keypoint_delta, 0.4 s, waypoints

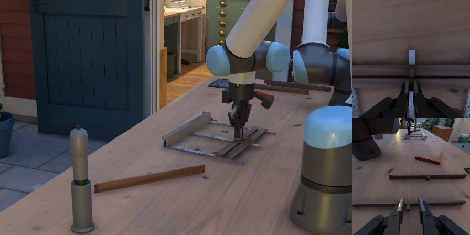R 541 451 2152, -37 57 -73, -89 0 45, 28. L 193 471 1402, 0 100 0, -48 0 -87, 7. Camera 513, 0 29 96, 100 -1 0

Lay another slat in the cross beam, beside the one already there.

R500500500 L500500501493500484507501511
